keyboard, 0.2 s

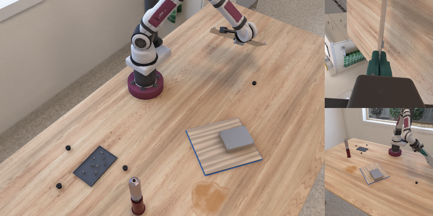R 347 772 1048, 13 64 75, -28 75 -59, 0. Camera 986, 1 77 63, 100 -1 0

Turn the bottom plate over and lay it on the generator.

> a4 r14 s12 k3 e6 j5 x1
